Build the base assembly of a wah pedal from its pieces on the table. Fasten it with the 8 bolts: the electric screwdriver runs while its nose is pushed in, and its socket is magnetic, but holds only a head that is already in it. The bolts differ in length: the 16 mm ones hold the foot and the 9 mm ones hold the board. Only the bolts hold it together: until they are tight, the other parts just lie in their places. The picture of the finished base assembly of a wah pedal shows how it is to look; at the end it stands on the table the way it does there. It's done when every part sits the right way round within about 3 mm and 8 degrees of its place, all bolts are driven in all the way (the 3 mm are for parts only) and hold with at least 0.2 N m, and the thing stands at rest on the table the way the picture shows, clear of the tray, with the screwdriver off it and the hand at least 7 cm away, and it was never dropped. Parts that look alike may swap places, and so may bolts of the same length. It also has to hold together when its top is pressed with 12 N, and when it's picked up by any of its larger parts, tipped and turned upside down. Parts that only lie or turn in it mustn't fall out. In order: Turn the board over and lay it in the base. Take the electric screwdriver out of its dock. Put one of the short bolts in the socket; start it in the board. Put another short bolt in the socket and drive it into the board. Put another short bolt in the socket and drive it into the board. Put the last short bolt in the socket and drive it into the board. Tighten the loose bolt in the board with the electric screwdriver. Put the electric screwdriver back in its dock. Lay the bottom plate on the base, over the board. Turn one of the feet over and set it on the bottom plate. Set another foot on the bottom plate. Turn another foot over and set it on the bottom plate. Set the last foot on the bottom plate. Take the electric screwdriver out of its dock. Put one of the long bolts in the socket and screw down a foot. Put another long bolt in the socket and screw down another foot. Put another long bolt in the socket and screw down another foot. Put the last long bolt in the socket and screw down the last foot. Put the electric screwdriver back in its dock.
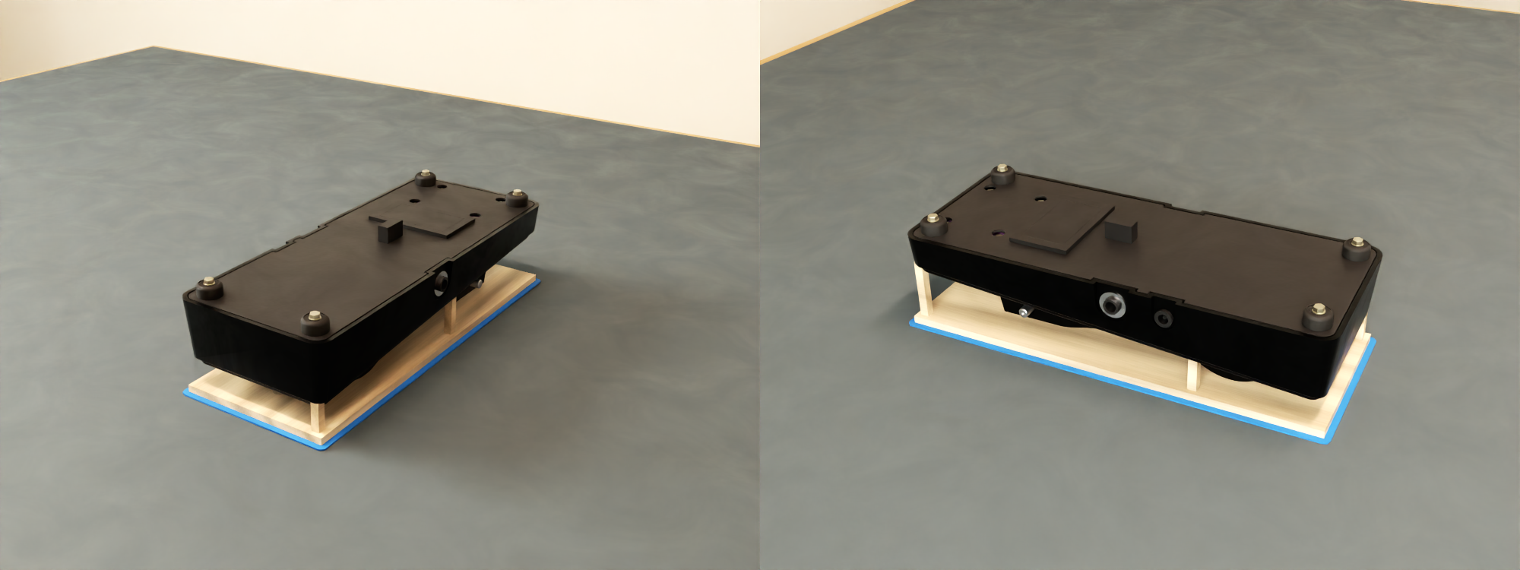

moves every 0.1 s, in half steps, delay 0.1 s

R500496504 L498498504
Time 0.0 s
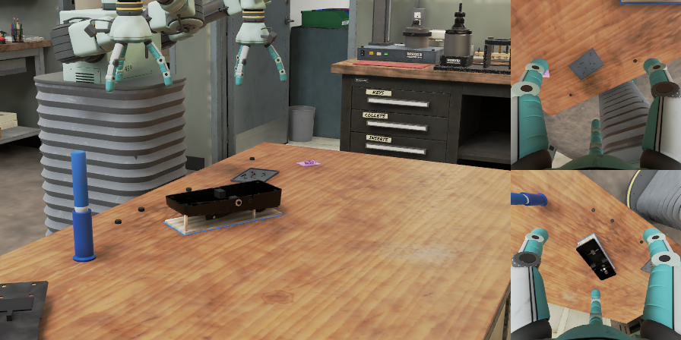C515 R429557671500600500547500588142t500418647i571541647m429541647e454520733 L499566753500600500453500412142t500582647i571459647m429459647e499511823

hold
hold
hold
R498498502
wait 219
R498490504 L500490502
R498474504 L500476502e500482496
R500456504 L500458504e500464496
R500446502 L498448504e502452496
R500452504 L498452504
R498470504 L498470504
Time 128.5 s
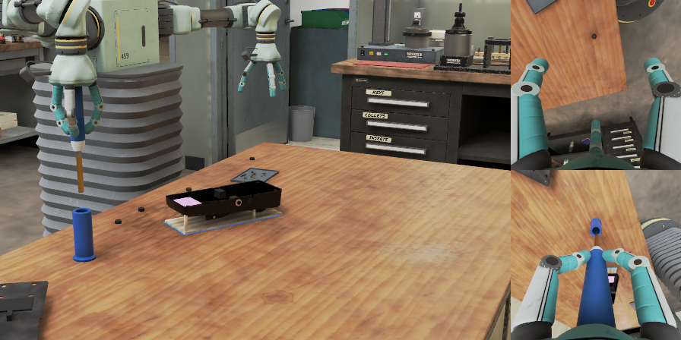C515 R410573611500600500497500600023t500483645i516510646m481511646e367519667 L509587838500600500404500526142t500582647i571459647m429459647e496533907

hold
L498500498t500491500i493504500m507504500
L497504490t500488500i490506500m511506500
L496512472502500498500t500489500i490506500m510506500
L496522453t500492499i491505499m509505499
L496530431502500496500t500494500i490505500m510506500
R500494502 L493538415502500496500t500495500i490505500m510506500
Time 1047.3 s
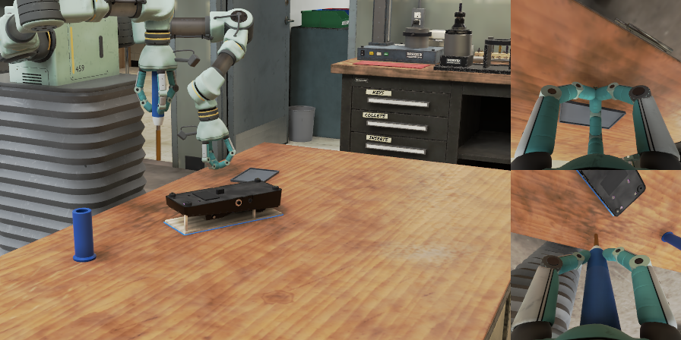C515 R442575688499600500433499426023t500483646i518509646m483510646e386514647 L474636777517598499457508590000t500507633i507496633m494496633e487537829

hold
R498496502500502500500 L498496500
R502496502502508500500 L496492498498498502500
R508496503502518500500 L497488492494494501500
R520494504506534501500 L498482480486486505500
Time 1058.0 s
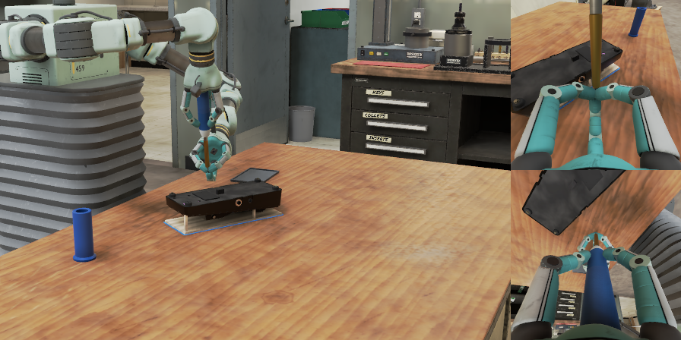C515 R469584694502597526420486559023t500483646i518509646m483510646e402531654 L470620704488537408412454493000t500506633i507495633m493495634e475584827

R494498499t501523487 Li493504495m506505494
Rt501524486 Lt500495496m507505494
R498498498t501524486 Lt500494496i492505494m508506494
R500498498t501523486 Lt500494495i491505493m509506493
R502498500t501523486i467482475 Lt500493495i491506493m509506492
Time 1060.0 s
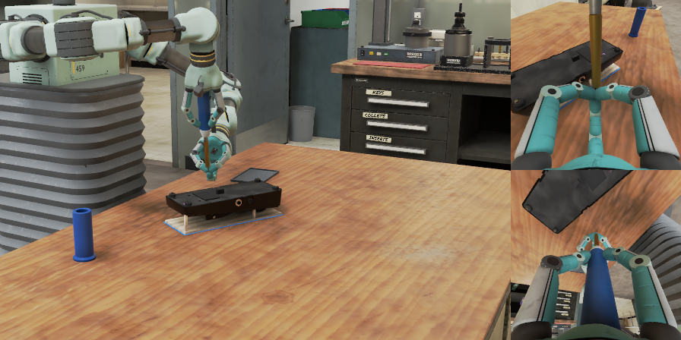C515 R470584694501597526414488549023t500483646i519509646m483510646e403530654 L470620704488537408412454493000t500506633i507495633m494495633e475584827

R494498503499454488500t501523487
R494498499499454488500t501523487
R496498498501456488500t501523487
R498498498499452486500t501524487 Lt500494495m509506493
R500498500499442484500t501524486 Lt500496497i494504496m505504496
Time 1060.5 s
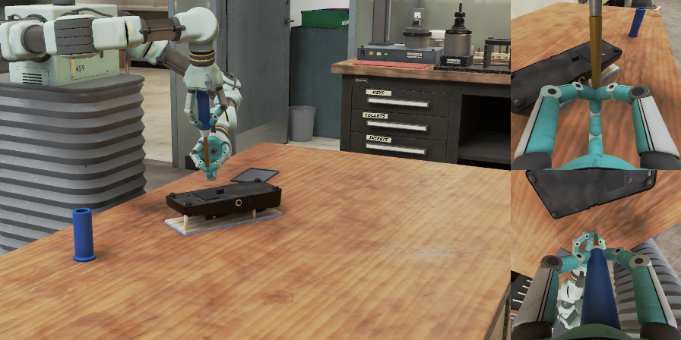C515 R469584694502597525402497517023t500483646i518509646m483510646e402530654 L470620704488537408412454493000t500506633i507495633m494495633e475584827

R500496502498430482500t501524486
R498496504498424482500t501524486
R498496504498422480500t501524486
R498498504498422480500t501524486
R498498502498420480500t501524486
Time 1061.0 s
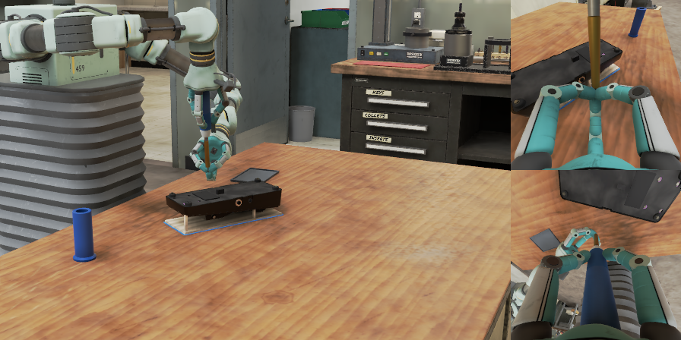C515 R470584694502597525407511466023t500483646i518509646m483510646e402528654 L470620704488537408412454493000t500506633i507495633m494495634e475584827

R498498502498420480500t501524486
R498498502498420480500t501524486
R498498504498422480500t501524486
R496496504500432482500t501524486
R496496504499454490500t501524486
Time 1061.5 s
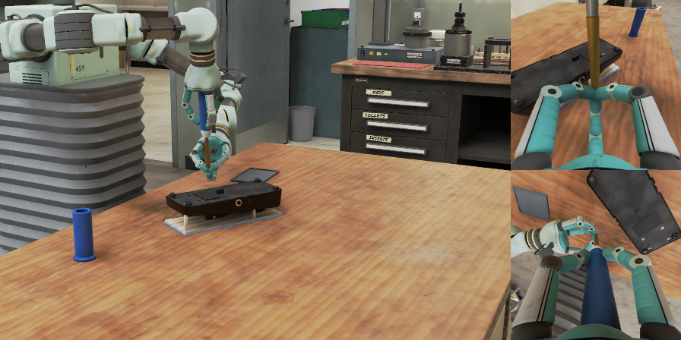C515 R470584694502597525444522420023t500483646i518509646m483510646e402527654 L470620704488537408412454493000t500506633i507495633m493495634e475584827

Rt501524486
R498498502t501524486m533482474
Rt501524486
Rt501524486
Rt501524486e504492504
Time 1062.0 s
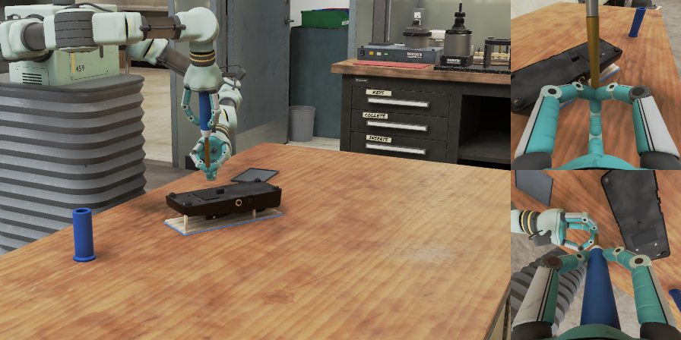C515 R470584695502597525457524413023t500483646i519509646m483510646e403527655 L470620704488537408412454493000t500506633i507496633m493495634e475584827

Rt501524486 Le498504496
R496496502500500500500t501524486
Rt501524486
Rt501524486 Lt500497497i495503496
Rt501524486i466483475 Lt500497498i496503497m504503497
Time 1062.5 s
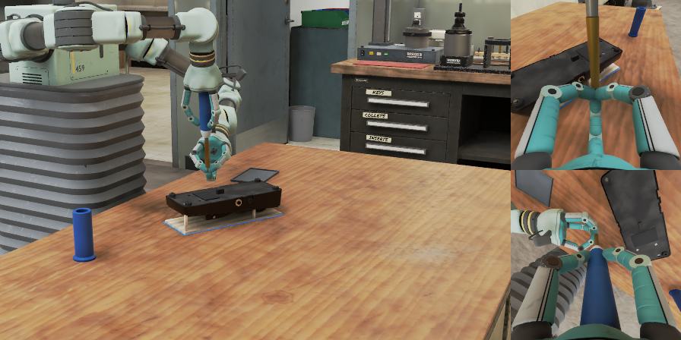C515 R470584695502597526457524413023t500483646i519509646m483510646e402526654 L470620704488537408411454493000t500506633i507496633m493495634e474585827

R498498502t501524486 Lm503503497
Rt501524486 Lt500498498i497502498m503502498
Rt501524486
Rt501524486 Li498501498
Rt501524486 Lm502502498
Rt501524486 Lt500498499i498501499
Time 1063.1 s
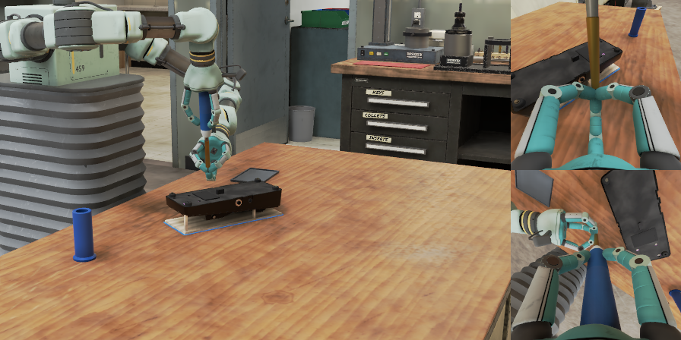C515 R470584695502597526457524413023t500483646i518509646m483510646e402526655 L470620704488537408412454493000t500507633i507496633m493496634e474585827

R496494502t501524486
R496492500t501524486
R496486500t501523486
R496482498500502502500t501524486
R496474496500514504500t501524486
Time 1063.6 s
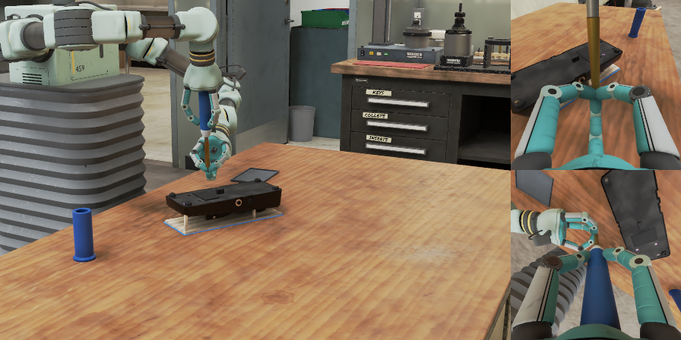C515 R470583694502597526457524413023t500483646i518509646m483510646e402525654 L470619704488537408411454493000t500507633i507496633m493496633e474585827

R497468494501528508500t501523486
R497466492501540510500t501523486
R497472494501542512500t501523487
R496482496499532510500t501523487
Rt501523487
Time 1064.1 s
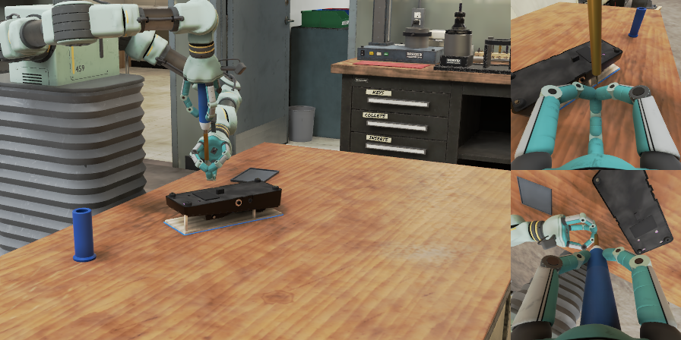C515 R469578693502597526437521425023t500483646i518509646m483510646e402522655 L470620704488537408411454493000t500507633i507496633m493496633e474585827

Rt501523487
Rt501523487
R498494502t501523487
R498494502500500498500t501523487
Rt501523487
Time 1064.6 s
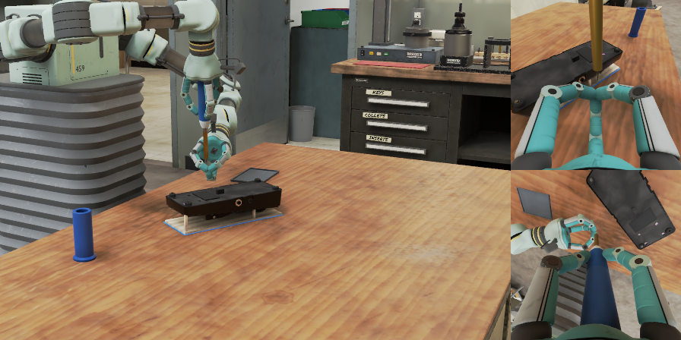C515 R470578693501597525434520428023t500483646i518509646m483510646e402522655 L470620704488537408412454493000t500507633i507496633m493496633e474585827

Rt501523487
Rt501523487
Rt501523487
Rt501523487
Rt501523487
Rt501523487
Rt501523487
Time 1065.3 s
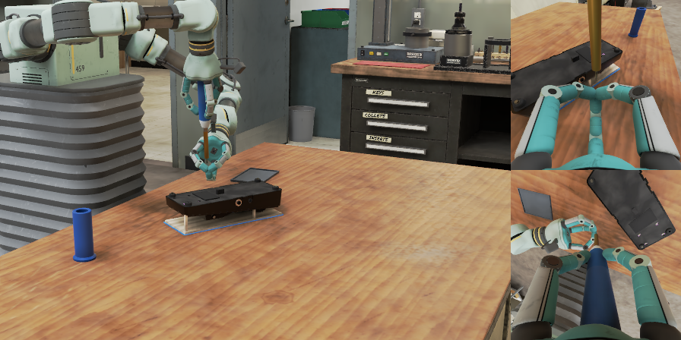C515 R470578693502597525434520428023t500483646i518509646m483510646e401522655 L470620704488537408412454493000t500507633i507496633m493496633e474585827

Rt501523487
Rt501523487
Rt501523487
Rt501523487
Rt501523487
Rt501523487
Rt501523487
Rt501523487
Rt501523487
Rt501523487
Rt501523487
Rt501523487
Rt501523487
Rt501523487
Rt501523487
Rt501523487
Rt501523487
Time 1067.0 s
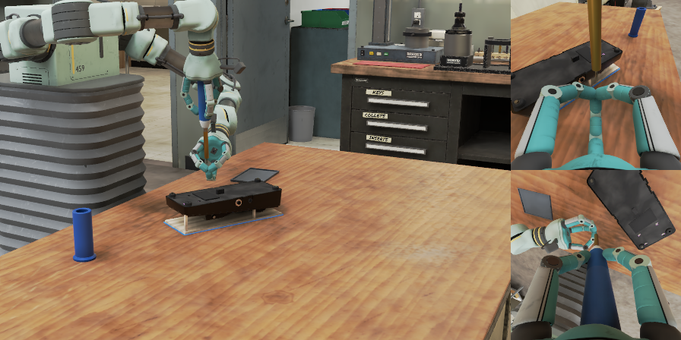C515 R470578693502597525434520428023t500483646i518509646m483510646e401522655 L470620704488537408412454493000t500507633i507496633m493496633e474585827

Rt501523487
Rt501523487
Rt501523487
Rt501523487
Rt501523487
Rt501523487
Rt501523487
Rt501523487
Rt501523487
Rt501523487
Rt501523487
Rt501523487
Rt501523487
Rt501523487
Rt501523487
Rt501523487
Rt501523487
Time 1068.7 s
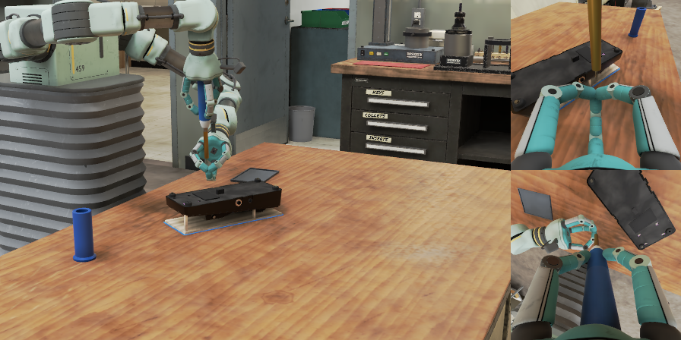C515 R470578693502597525434520428023t500483646i518509646m483510646e401522655 L470620704488537408412454493000t500507633i507496633m493496633e474585827

Rt501523487
Rt501523487
Rt501523487i466484475
Rt501523487
Rt501523487
Rt501523487i466483475
Rt501523487
Rt501523487
Rt501523487
Rt501523487
Rt501523487
Rt501523487
Rt501523487
Rt501523487
Rt501523487
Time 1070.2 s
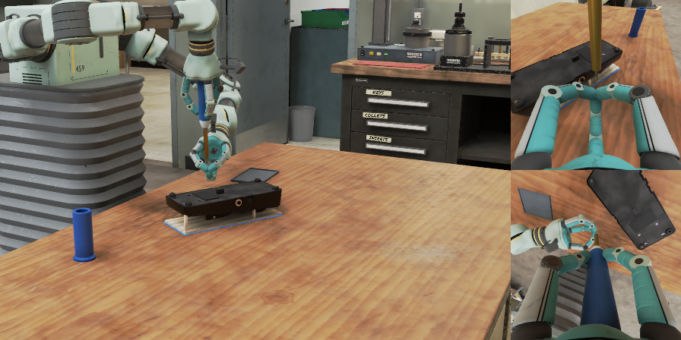C515 R470578693502597525434520428023t500483646i518510646m483510646e401522655 L470620704488537408412454493000t500507633i507496633m493496633e474585827

Rt501523487
Rt501523487
Rt501523487
Rt501523487
Rt501523487
Rt501523487
Rt501523487 L495494508t500499499i499501499m501501499
Rt501523487 L497492518t500503499i502499499m499499499
R497496494t501523487 L501486538504498500500t500506499i504498499m496498499
R493496483498500500500t501523487 L505480563508500499500t500507499i505497499m495498499
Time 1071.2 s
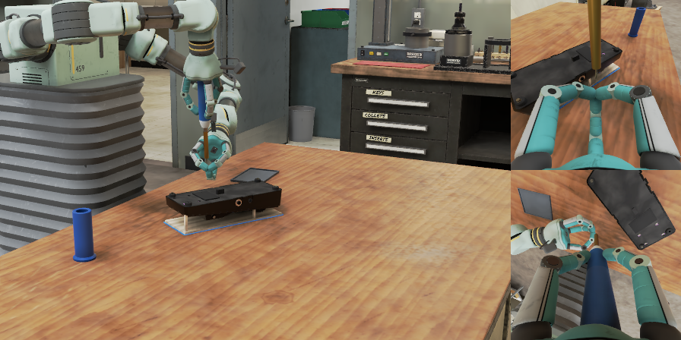C515 R470578693502597525434520428023t500483646i518510646m483510646e401522655 L470619706488538408412454493003t500510633i508495633m492495633e474585830

R489498463494500501500t501523487 L509476587516500497500i504498500m496498500
R485502441488500501500t501523487 L509478605524500496500t500502500
R481506416482500500500t501523487 L510482615534500497500
R476508398478500500500t501523487 L512484619539500495500
R473510387476500502500t501523487 L514486622543500496500e512410567
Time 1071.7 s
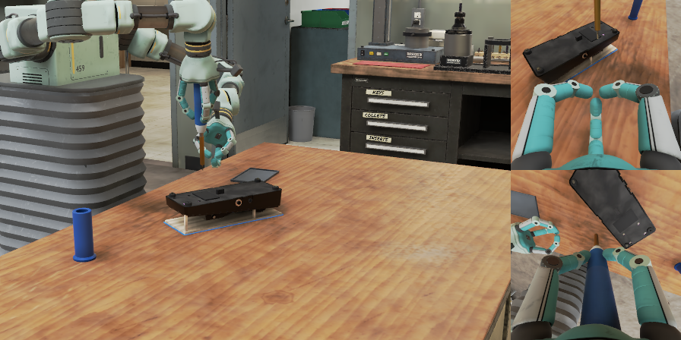C515 R467579679501599517434513427023t500483646i518510646m483510646e397520652 L473616728490554417411458484012t500514632i512493632m488493633e477573847

R472510383476500502500t501523487 L514488622543502494500
R475512392476500502500t501523487 L514488622545502496500
R478512406480500500500t501523487 L514488622545502496500
R484508430484500501500t501523487 L514488622545500496500
R488506453t501523487 L516490622545500494500
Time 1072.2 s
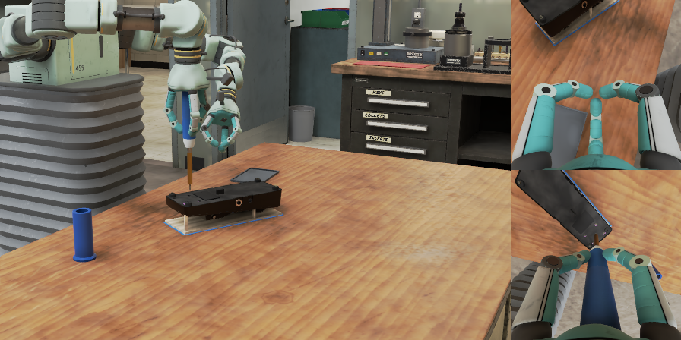C515 R462583656500600501433501425023t500483646i518510646m483510646e391519648 L477614755492578438409469472012t500514632i512493632m488493633e476556861

R492502475t501523487 L516490622545500494500
R495500490498500500500t501523487 L516490622545502494500
R496498498498500500500t501523487 L516490622545502496500
R498496502t501523487 L516490620543500496500
Rt501523487 L518490620543500496500
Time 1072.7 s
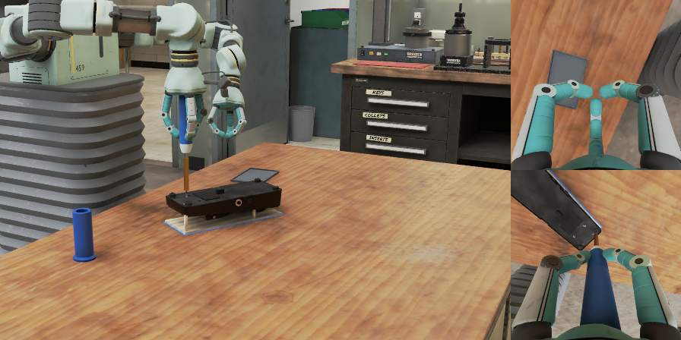C515 R461583652500600499433499425023t500483646i518510646m483510646e391519648 L481613782496594466408483465012t500514632i512493632m488493633e472545871

Rt501523487 L518492620545500494500
Rt501523487 L517492612543502494500
Rt501523487 L514494599539500495500
Rt501523487 L509494579530500497500
Rt501523487 L507496559522500498500
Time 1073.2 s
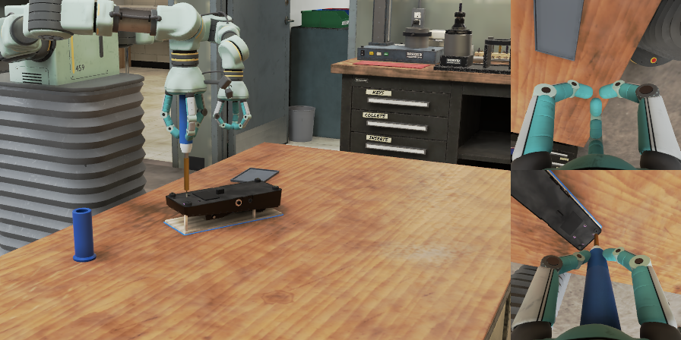C515 R461583653500600499433499425023t500483646i518510646m483510646e391519648 L485612806499600493408497462012t500514632i512493632m488493633e468540877

Rt501523487 L503496536514500497500
Rt501523487m534483474
Rt501523487
Rt501523487
Rt501523487
Rt501523487
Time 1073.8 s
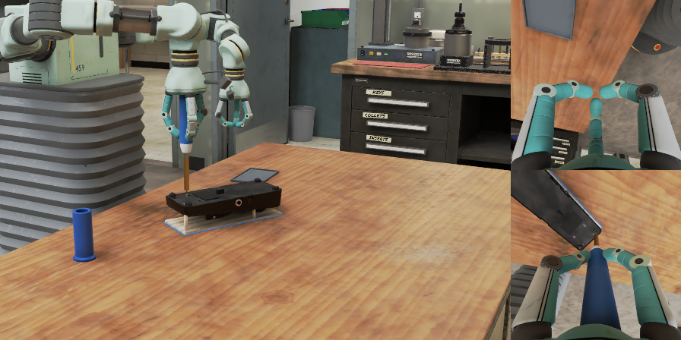C515 R462583653500600499433499425023t500483646i518510646m483510646e391519648 L485612811500600500408500462012t500514632i512493632m488493633e467539878

Rt501523487 L498496500
Rt501523487
Rt501523487
Rt501523487
Rt501523487
Rt501523487
Rt501523487
Rt501523487
Rt501523487
Rt501523487
Rt501523487
Rt501523487
Rt501523487
Rt501523487
Rt501523487
Rt501523487
Rt501523487
R498498500t501523487
R500500498t501523487
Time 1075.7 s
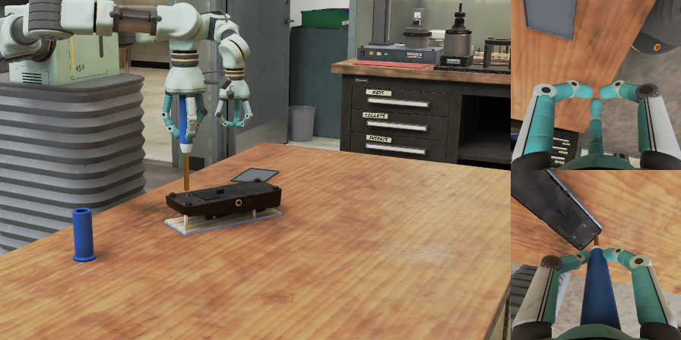C515 R462583653500600499433499425023t500483646i518510646m483510646e391519648 L485612811500600500408500462012t500514632i512493632m488493633e468539878

R502504498t501523487
R504506496t501523487
R502506498t501523487
Rt501523487
Rt501523487
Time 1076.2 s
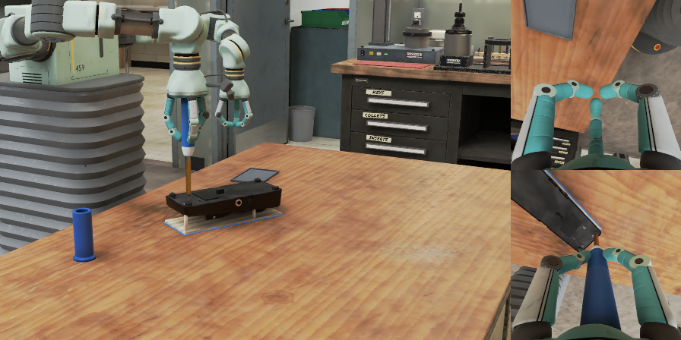C515 R463585652500600499433499425023t500483646i518510646m483510646e392520648 L485612811500600500408500462012t500514632i512493632m488493633e468539878

Rt501523487
Rt501523487
Rt501523487
Rt501523487
Rt501523487
Rt501523487
Rt501523487
Rt501523487
R496500500t501523487
R496502500t501523487
R496504500t501523487
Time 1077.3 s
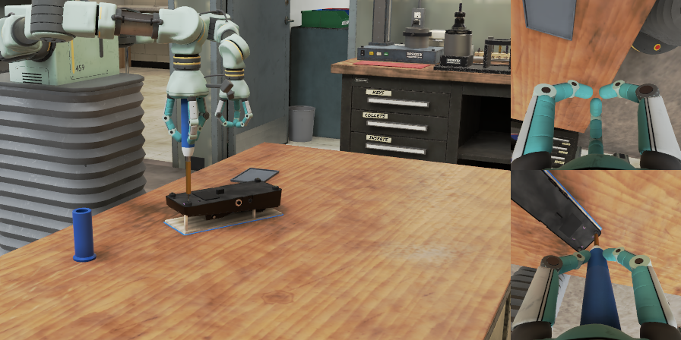C515 R463585652500600499433499425023t500483646i518510646m483510646e392520648 L485612811500600500408500462012t500514632i512493632m488493633e467539878

R496502502t501523487
Rt501523487
R496500502t501523487i466483474
R496498500t501523487
R496500500t501523487
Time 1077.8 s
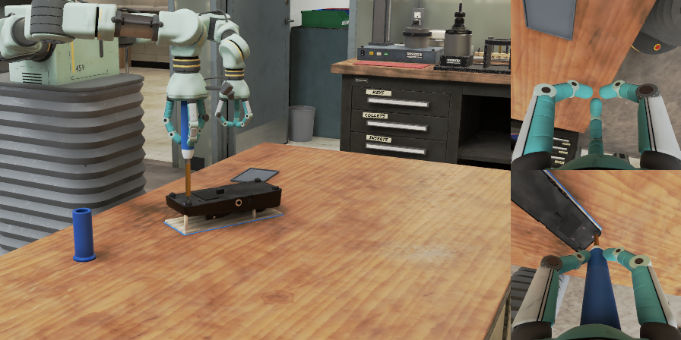C515 R462587652500600499433499425023t500483646i518510646m483510646e392521648 L485612811500600500408500462012t500514632i512493632m488493633e467539878

Rt501523487m533482474
R498500500t501523487
R498500500t501523487
R498502500t501523487
R496502502t501523487
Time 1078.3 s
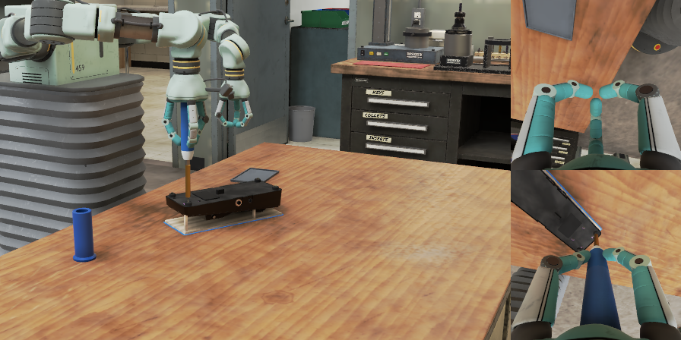C515 R462588652500600499433499425023t500483646i518510646m483510646e392522648 L485612811500600500408500462012t500514632i512493632m488493633e467539878

R496502502t501523487
R496502502t501523487
R498502500t501523487
R498502500t501523487
R496496500t501523487
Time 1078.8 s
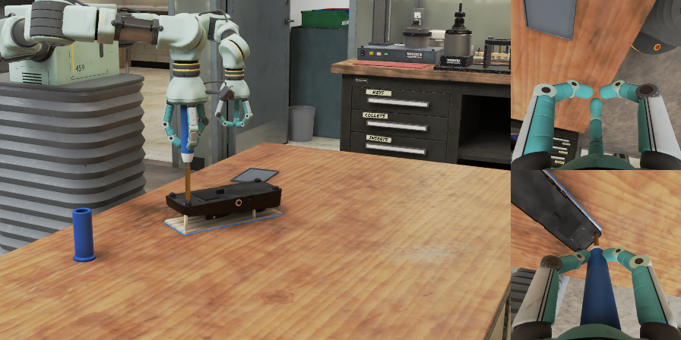C515 R462589652500600499433499425023t500483646i518510646m483510646e392522648 L485612811500600500408500462012t500514632i512493632m488493633e468539878

Rt501523487
Rt501523487
R498496500t501523487
Rt501523487
Rt501523487
